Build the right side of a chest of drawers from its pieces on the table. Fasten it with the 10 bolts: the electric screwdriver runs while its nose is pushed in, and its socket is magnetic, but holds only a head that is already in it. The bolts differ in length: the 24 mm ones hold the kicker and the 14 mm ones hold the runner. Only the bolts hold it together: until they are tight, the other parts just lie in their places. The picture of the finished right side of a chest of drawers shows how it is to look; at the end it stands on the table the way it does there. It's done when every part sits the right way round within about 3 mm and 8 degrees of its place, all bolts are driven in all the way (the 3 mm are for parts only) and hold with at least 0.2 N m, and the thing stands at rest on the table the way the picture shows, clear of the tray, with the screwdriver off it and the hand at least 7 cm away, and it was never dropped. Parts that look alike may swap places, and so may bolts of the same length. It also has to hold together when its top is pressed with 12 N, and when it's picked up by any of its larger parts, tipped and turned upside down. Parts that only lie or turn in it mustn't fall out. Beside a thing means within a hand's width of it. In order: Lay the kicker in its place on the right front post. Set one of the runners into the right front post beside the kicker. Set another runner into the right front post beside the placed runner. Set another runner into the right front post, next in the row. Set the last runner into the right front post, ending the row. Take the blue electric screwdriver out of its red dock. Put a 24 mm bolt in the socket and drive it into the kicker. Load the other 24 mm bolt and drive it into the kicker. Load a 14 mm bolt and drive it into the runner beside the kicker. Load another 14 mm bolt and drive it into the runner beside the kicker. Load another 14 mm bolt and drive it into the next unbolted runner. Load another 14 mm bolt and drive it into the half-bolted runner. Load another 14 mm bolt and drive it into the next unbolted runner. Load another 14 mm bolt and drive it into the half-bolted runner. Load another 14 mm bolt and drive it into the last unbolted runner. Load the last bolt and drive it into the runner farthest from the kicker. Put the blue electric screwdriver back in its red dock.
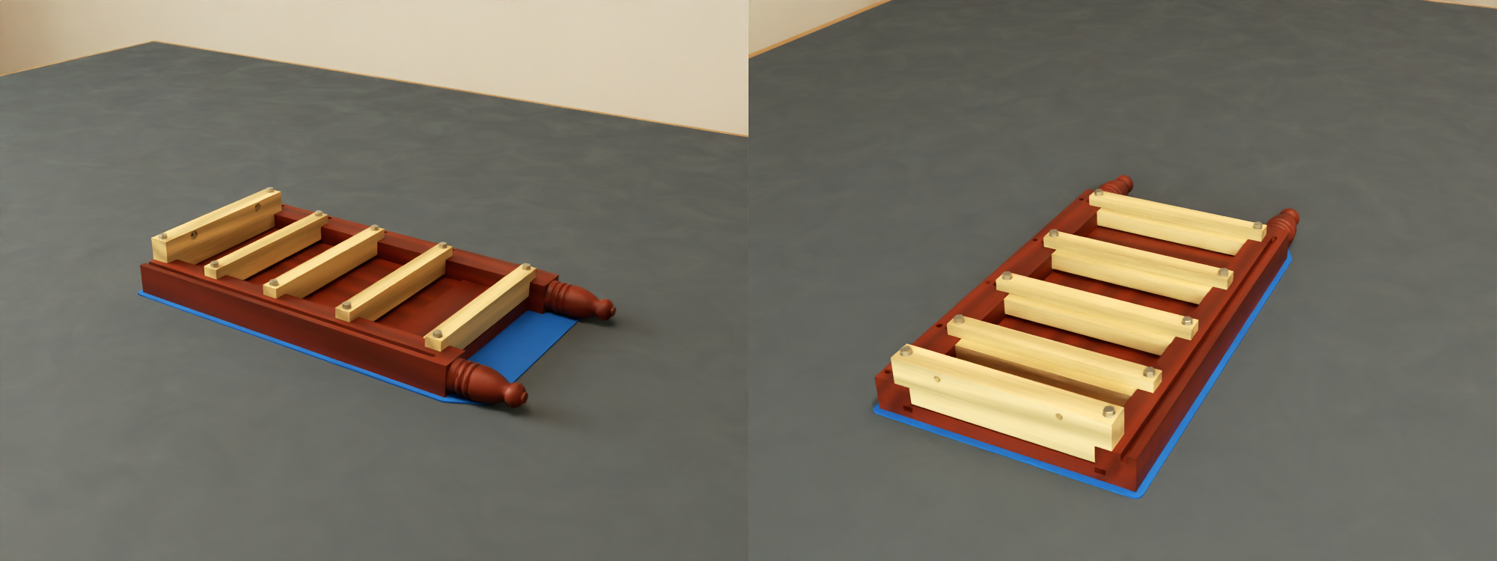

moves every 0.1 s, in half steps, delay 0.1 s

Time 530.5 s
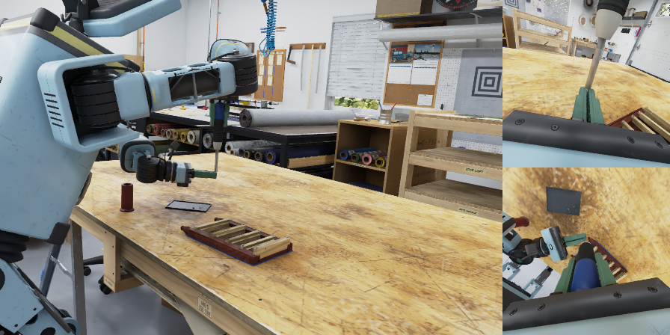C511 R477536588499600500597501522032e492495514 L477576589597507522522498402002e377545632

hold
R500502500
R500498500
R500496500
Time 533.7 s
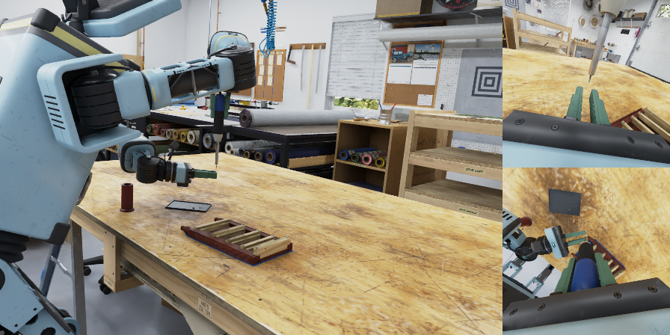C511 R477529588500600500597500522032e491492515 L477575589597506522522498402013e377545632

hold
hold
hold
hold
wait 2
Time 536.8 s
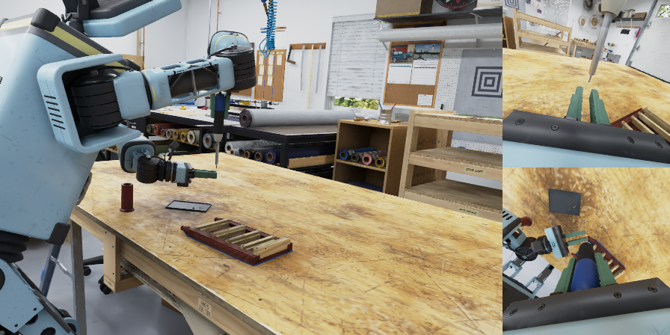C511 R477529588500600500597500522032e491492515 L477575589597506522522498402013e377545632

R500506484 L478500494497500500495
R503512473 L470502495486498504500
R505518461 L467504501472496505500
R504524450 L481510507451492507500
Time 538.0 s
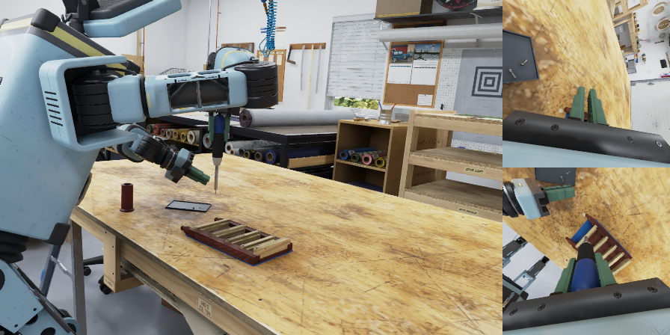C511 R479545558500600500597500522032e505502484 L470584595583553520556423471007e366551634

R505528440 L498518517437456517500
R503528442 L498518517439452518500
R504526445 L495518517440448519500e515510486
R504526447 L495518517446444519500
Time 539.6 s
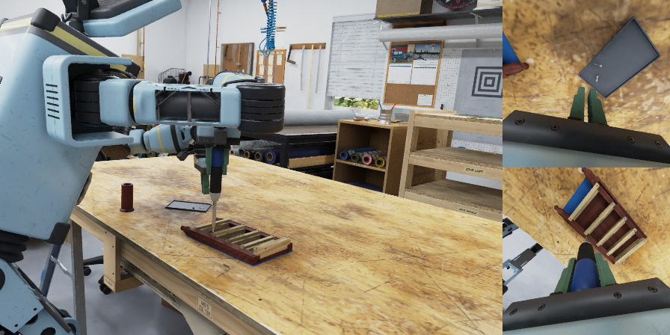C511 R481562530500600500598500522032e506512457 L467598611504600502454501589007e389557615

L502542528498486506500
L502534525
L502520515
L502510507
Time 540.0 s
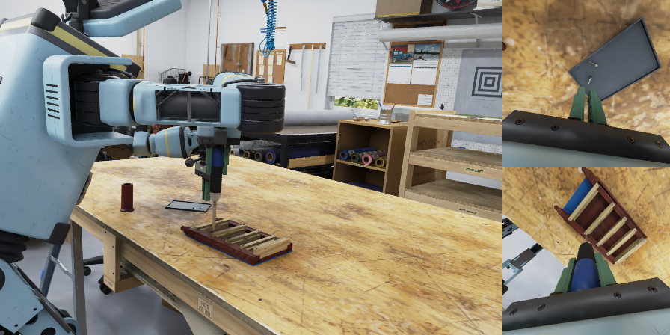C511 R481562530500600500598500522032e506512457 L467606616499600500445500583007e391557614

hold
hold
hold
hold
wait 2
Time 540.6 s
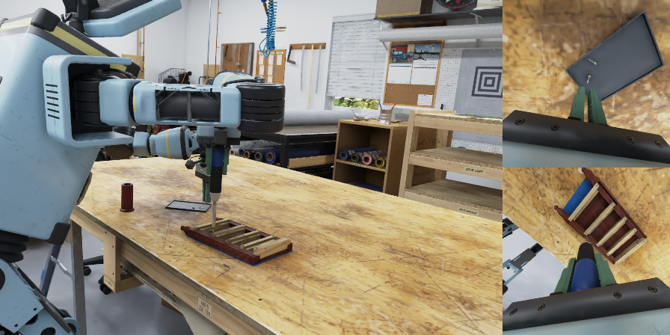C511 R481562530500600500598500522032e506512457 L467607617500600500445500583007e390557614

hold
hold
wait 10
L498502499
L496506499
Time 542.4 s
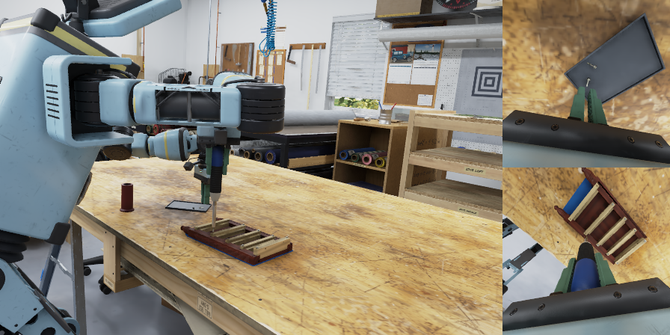C511 R481562530500600500598500522032e506512457 L466608616500600500445500583007e389558614

L494508498
L494506498
L496508499
L498510499
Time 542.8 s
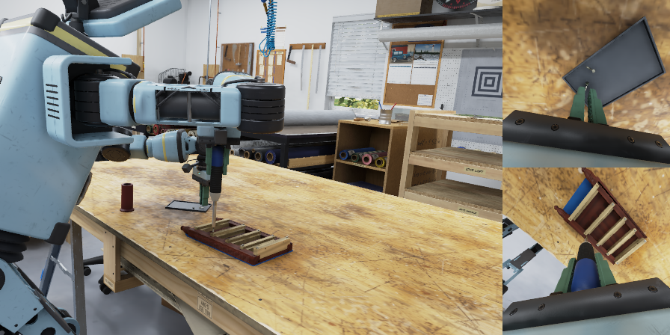C511 R481562530500600500598500522032e506512457 L465610616500600500445500583007e388560614

L498510499
L500508500
L500508500
L500510500
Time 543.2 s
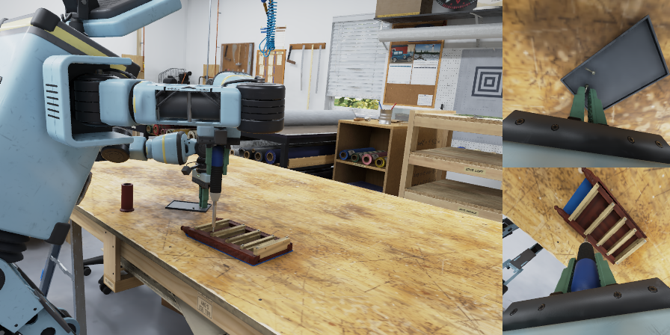C511 R481562530500600500598500522032e506512457 L465612616500600500445500583007e388560614

hold
L500500500
hold
hold
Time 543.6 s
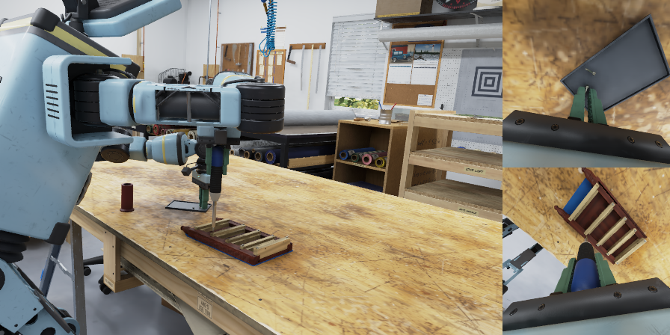C511 R481562530500600500598500522032e506512457 L465612616500600500445500583007e388560613

hold
hold
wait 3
L500500500500500500497
hold
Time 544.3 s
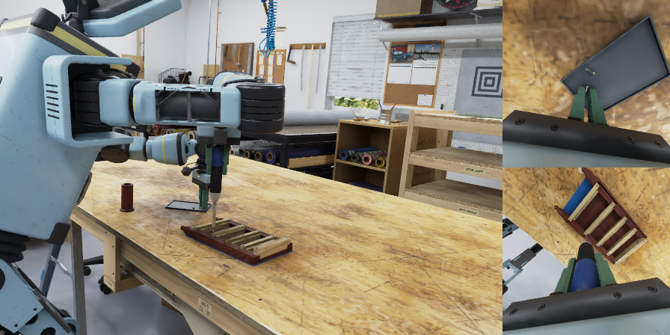C511 R481562530500600500598500522032e506512457 L465612616500600500445500583007e388560613

hold
hold
L500500500500500500497
hold
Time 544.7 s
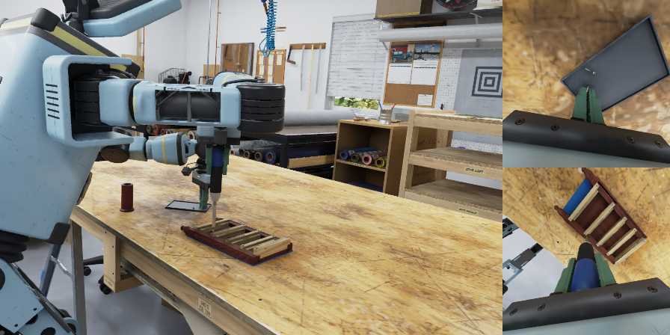C511 R481562530500600500598500522032e506512457 L465612616500600500445500583002e388560613

hold
L500500500500500500505
hold
hold
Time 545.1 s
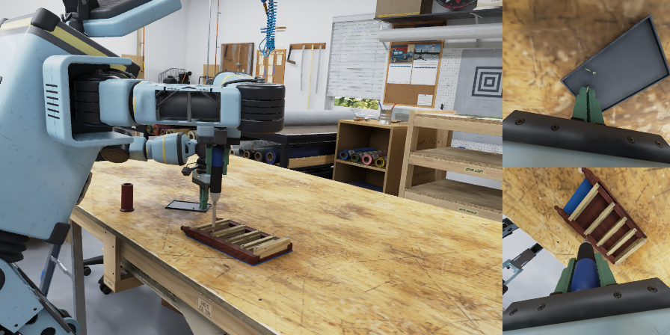C511 R481562530500600500598500522032e506512457 L465612616500600500445500583002e388560613

hold
hold
hold
hold
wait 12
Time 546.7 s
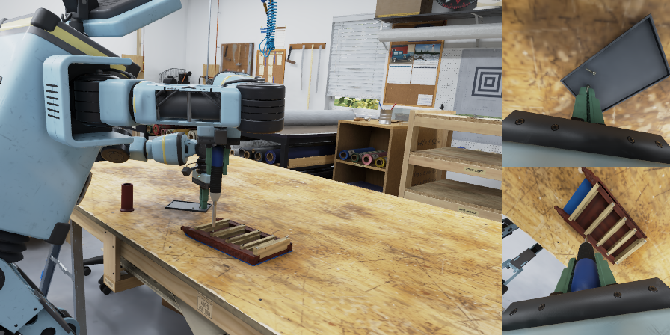C511 R481562530500600500598500522032e506512457 L465612616500600500445500583002e388560613

R500500503
R499504510
R497506513
R498508509
R499508504
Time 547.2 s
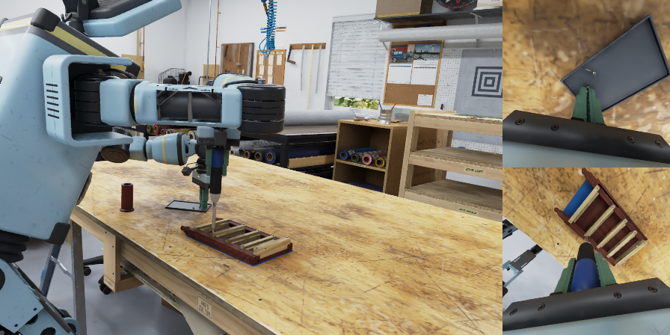C511 R481564532500600500598500522032e506512460 L465612616500600500445500583002e388560613

R500506500
R500506500
R500508500
R500508500
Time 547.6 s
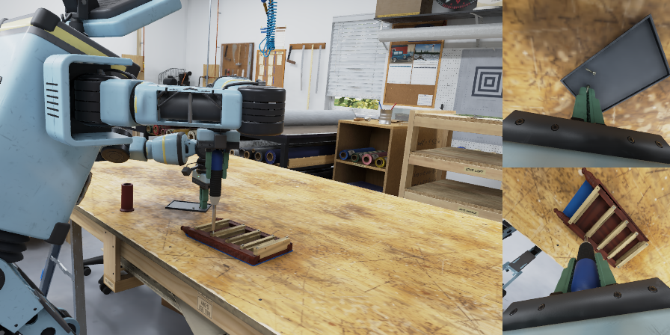C511 R481566532500600500598500522032e506513460 L465612616500600500445500583002e388560613

R498508499
R498508499
R500510500
R501508498
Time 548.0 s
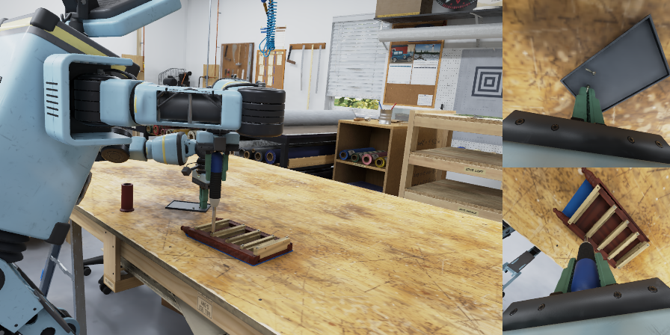C511 R481567532500600500598500522032e506514460 L465612616500600500445500583002e388560613

hold
R501506498
hold
hold
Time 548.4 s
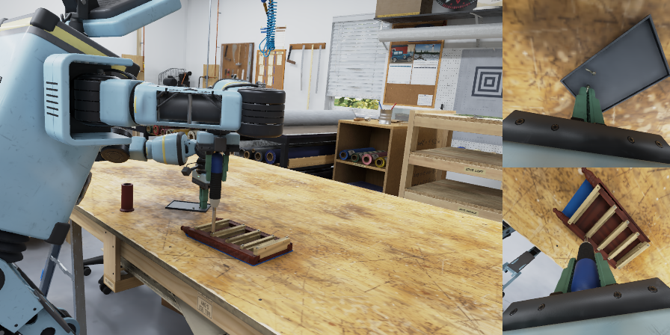C511 R481567532500600500598500522032e506514459 L465612616500600500445500583002e388560613

R500506500
R499508502
hold
hold
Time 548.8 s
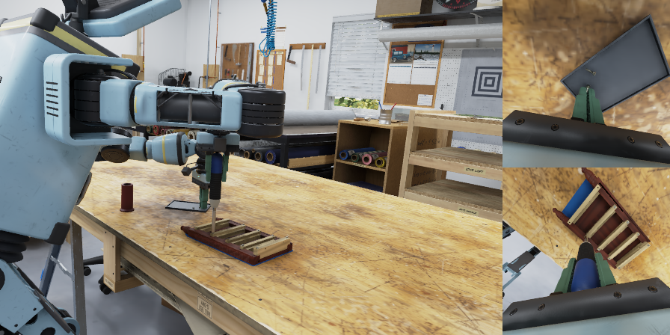C511 R481568532500600499598500522032e506514460 L465612616500600500445500583002e388560613

R498506499
hold
R500506497
R503508497
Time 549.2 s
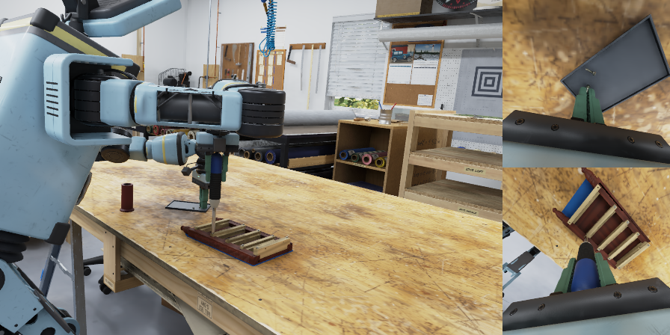C511 R481568532500600500598500522032e506514460 L465612616500600500445500583002e388560613

hold
hold
R500506500
hold
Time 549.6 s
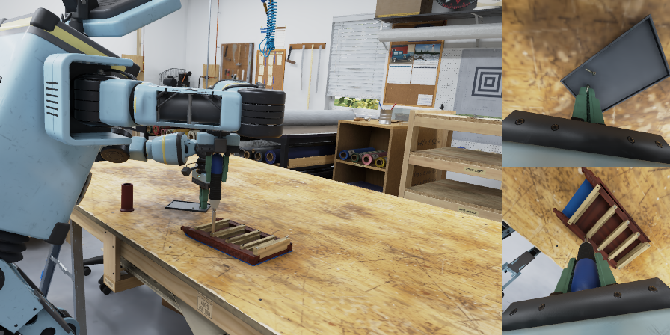C511 R481568532500600500598500522032e506514459 L465612616500600500445500583002e388560613

R500508500
hold
hold
hold
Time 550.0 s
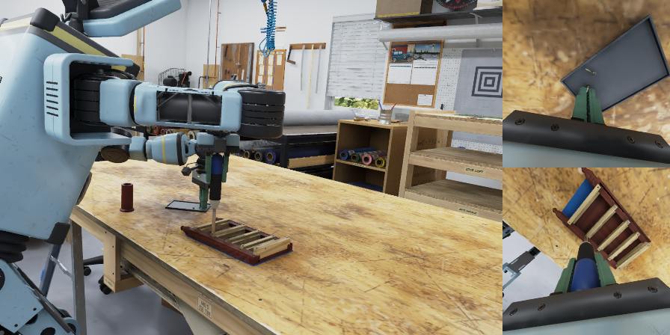C511 R481568532500600500598500522032e506514459 L465612616500600500445500583002e388560613

hold
R500508500
hold
hold
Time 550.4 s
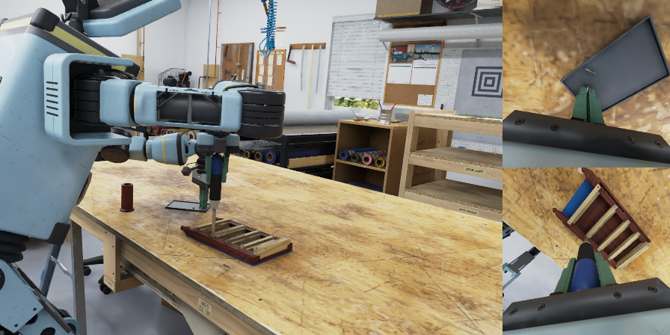C511 R481568532500600500598500522032e506515460 L465612616500600500445500583002e388560613

hold
hold
hold
R500508500
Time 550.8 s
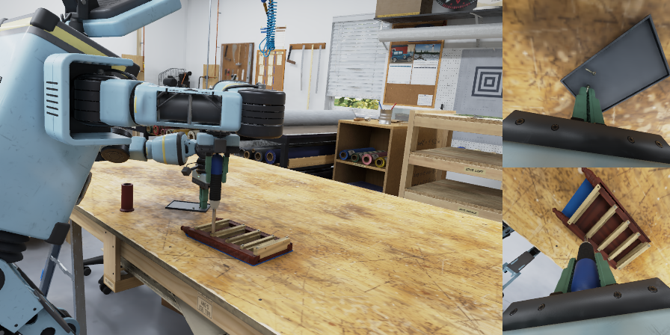C511 R481568532500600500598500522032e506515460 L465612616500600500445500583002e388560613

hold
hold
hold
hold
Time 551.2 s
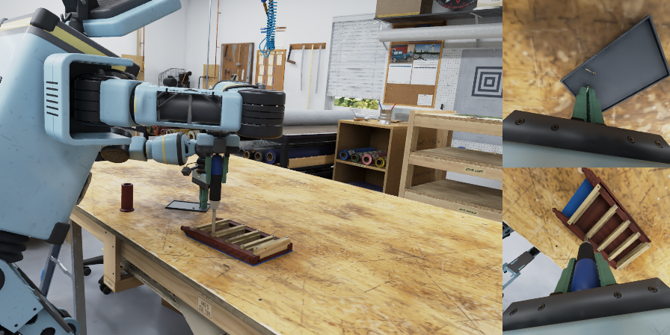C511 R481569532500600500598500522032e506515460 L465612616500600500445500583002e388560613

R501508498
hold
hold
hold
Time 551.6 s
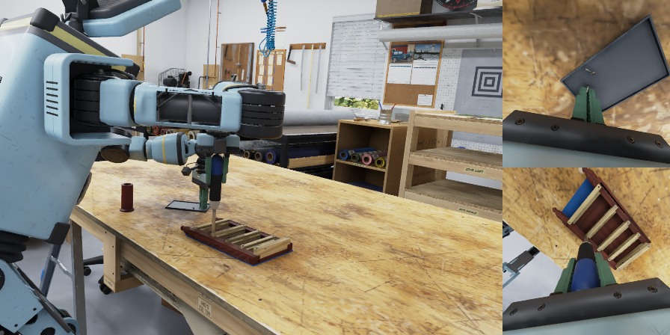C511 R481569532500600500597500522032e506515459 L465612616500600500445500583002e388560613

R500508500
hold
hold
hold
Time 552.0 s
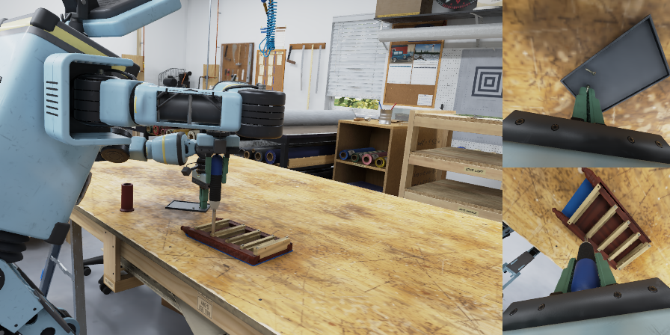C511 R481569532500600500597500522032e506515460 L465612616500600500445500583002e388560613

hold
hold
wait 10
Re472692520
hold
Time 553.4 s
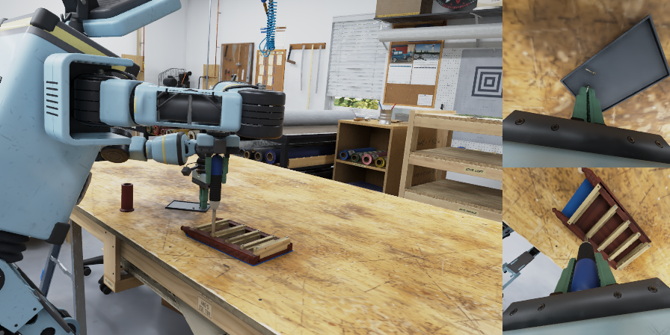C511 R480568533501600499597499524032e506520461 L465612616500600500445500583002e388560613

R504514495
hold
hold
hold
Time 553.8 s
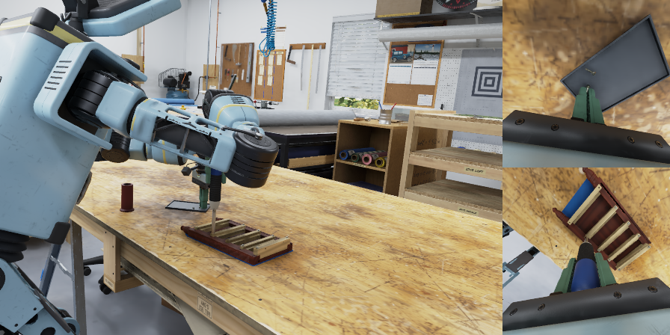C511 R481569532500600500597500523032e503538462 L465612615500600500445500583002e388560613

hold
hold
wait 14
R501508498 L500496500
R501506498e503494497 L500490500
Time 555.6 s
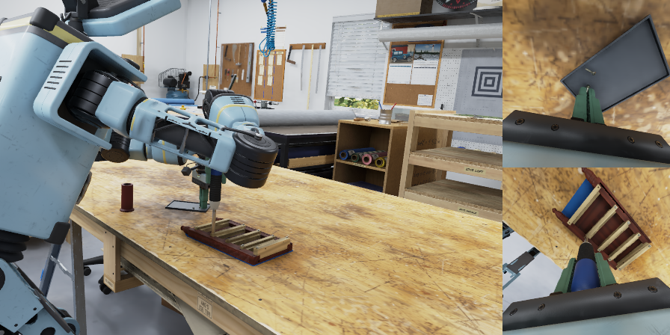C511 R481569532500600500598500522032e503538462 L465612616500600500445500583002e388560613

R501502498 L498482499503506497500
R500500500e504484498 L500472494504516493500
R500496500 L504472490506534487500
R500490500e506480500 L508478485510554480500
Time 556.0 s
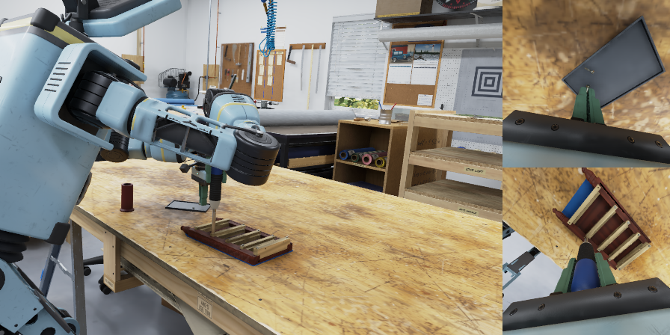C511 R481568532500600500598500522032e504535462 L465607615504600502453500588002e385560616

R503484500 L507482483514566475500
R508476507e506474505 L506480481518572473500
R515478516e506470511 L506482478522574474500
R526484525e507470514 L506484478528572474500
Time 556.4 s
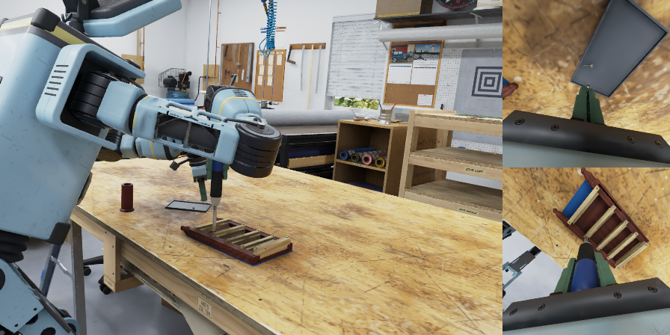C511 R482565533500600500598500522032e505530463 L466603611525596507502492600002e376561622

R535488533e508466518 L507484480534570477500
R541490538e507466522 L507480480537566476500
R542494543 L506480478541564478500
R541496544 L504478480545564479500
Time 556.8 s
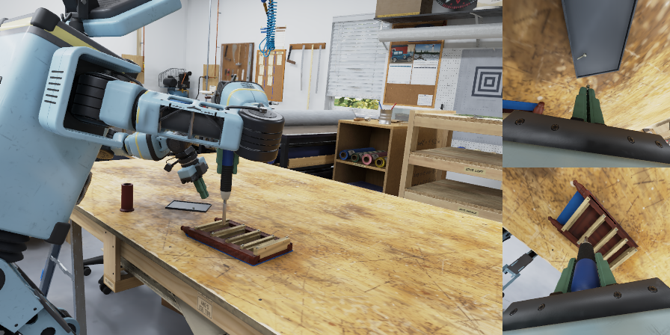C511 R490563541499600499598501522032e506524468 L468599606548587512547463580002e369560627

R537498540 L504480480550562480500
R535500536 L504480480551558481500
R530504529 L504478477554556481500
R523506523 L506476478558552482500
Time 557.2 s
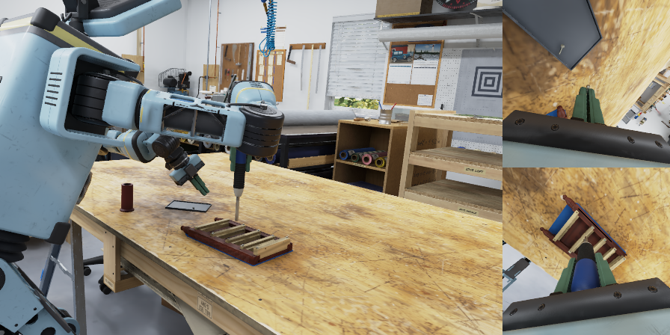C511 R499563549499600500598501522032e506524475 L469594601567572516566432531002e364557631

R517506517 L504476480563548483500
R512504511 L503476481566544483500e497482513
R506502505 L503478479566542483500
L503478479570538484500
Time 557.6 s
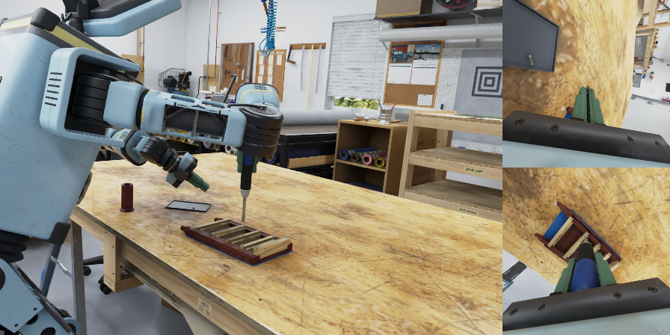C511 R502565553500600500597501522032e506525477 L470589597582553520557423471002e364553634

L503478481573532484500
L503476479573528484500
L501474477574524485500
L501474477576520487500e525486498
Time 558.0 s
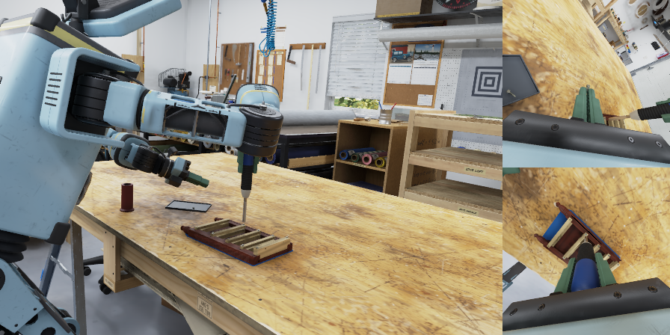C511 R502565553500600500598500522032e506525477 L470584592593531522535448422002e366552633

L504476480573516487500
L509478487563510489500
L517480493545506491500
L528484501524502494500
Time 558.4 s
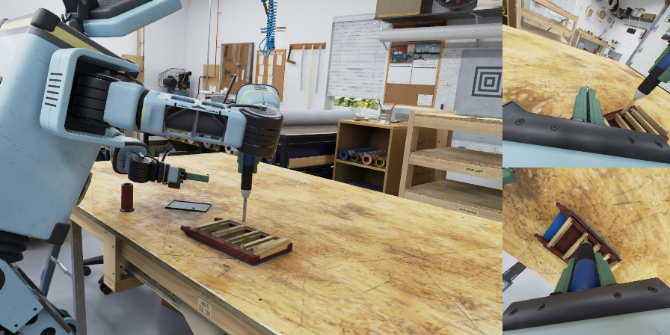C511 R502565553500600500598500522032e506525477 L471578588597510522523491403002e372549632

L529488504510500498500
L522492506
L513494503
hold
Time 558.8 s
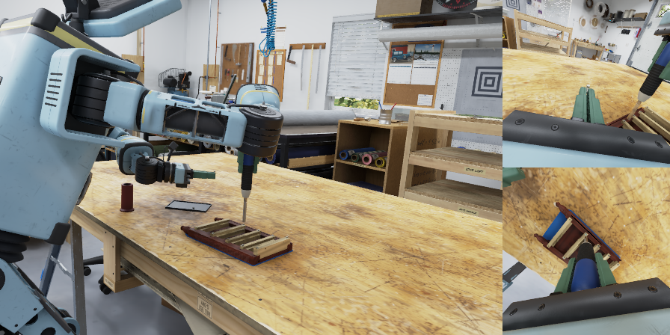C511 R502565553500600500598500522032e506525477 L477576589597506522522499403002e375548631

hold
hold
hold
L500500500
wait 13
R499498504
R499502507
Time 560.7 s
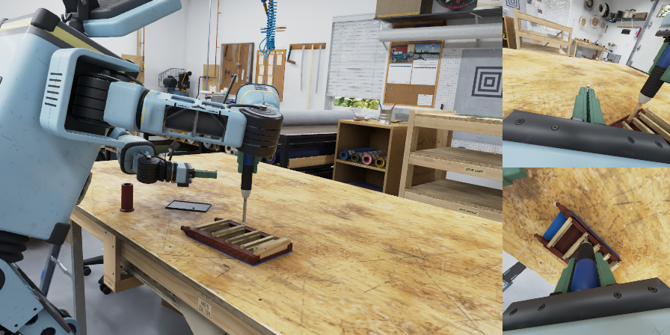C511 R502565553500600500598500522032e506525478 L477576589597506522522498403002e375548631

R501504508
R499504507
R499502504
hold
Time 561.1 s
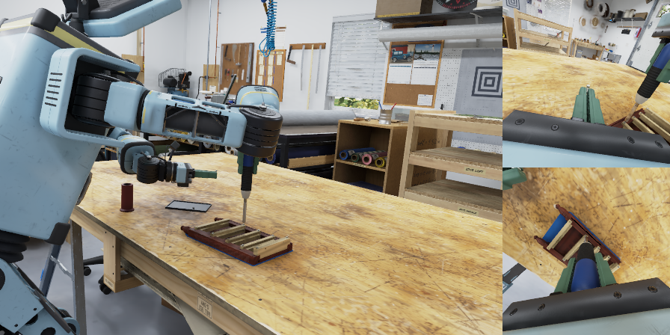C511 R502566555500600500598500522032e506526479 L477576589597506522522498403002e375548631

hold
hold
hold
hold
hold
hold
hold
hold
R499498502
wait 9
R500504500
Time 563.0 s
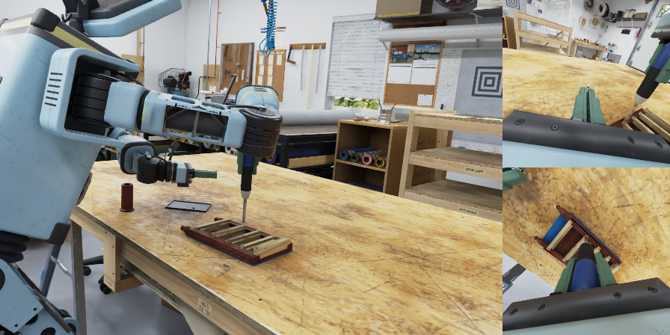C511 R502566555500600500598500522032e506526479 L477576589597506522522498403002e375548631

R500508500
R500510500
R500510500
R500514500
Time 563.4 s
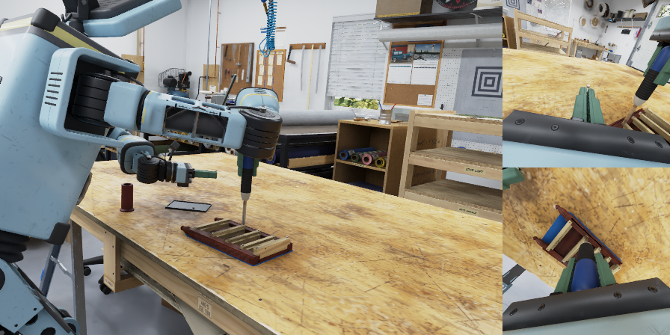C511 R502568555500600500598501522032e506526479 L477575589597506522522498403002e375548631

hold
R500508500
hold
R500508500
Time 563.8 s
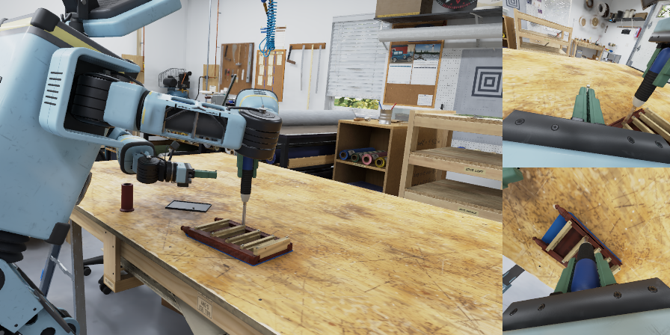C511 R502568555500600500597500523032e506527479 L477576589597506522522498403002e375548631

hold
R501510498
hold
hold
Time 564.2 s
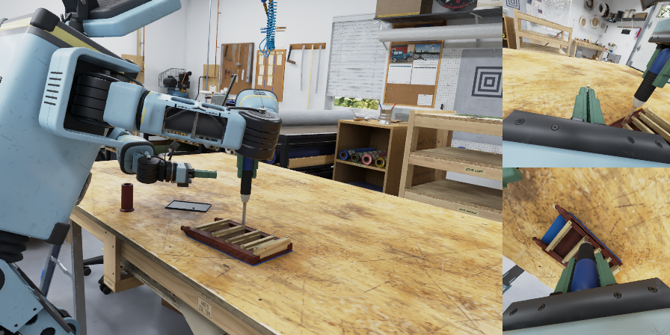C511 R502569555500600500597500522032e506527479 L477576589597506522522498403002e375548631

R500508500
R500510500
hold
hold
R500510500
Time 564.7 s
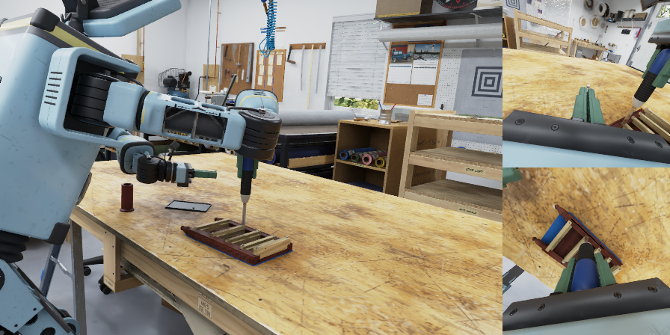C511 R502569555500600500598500522032e506527479 L477575589597506522522498403002e375548631

hold
hold
hold
R501512498
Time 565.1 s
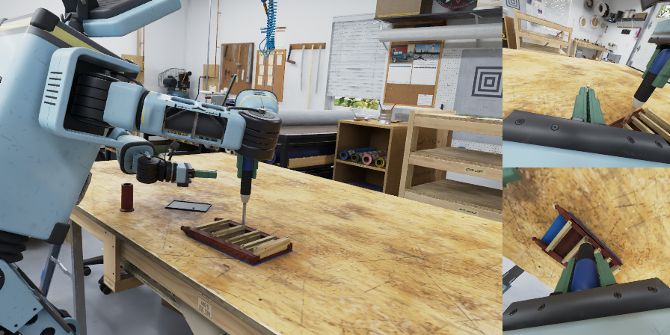C511 R502569555500600500598500522032e506527479 L477575589597506522522498403002e375548631

hold
R500510500
hold
hold
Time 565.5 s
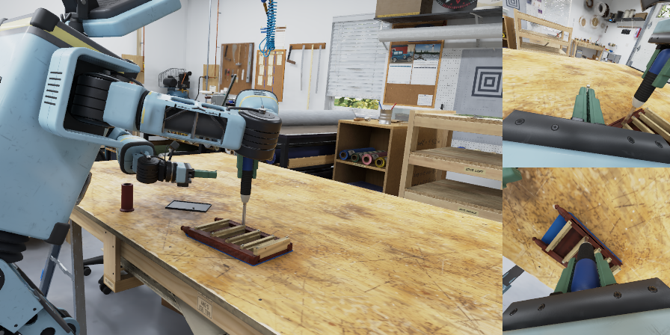C511 R502569555500600500598500522032e506527479 L477575589597506522522498403002e375548631

hold
hold
R501512498
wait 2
R500512500
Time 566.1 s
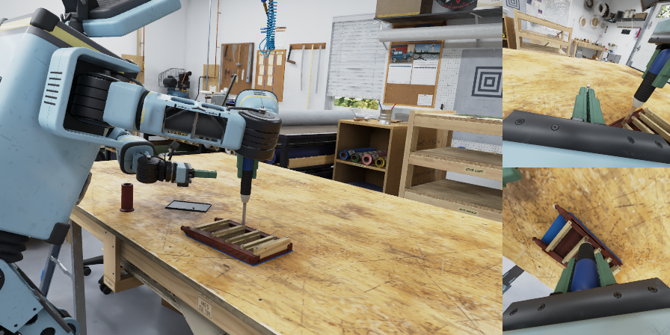C511 R502569555500600500598500522032e506527479 L477575589597506522522498403002e375548631

hold
hold
Re493538502
hold
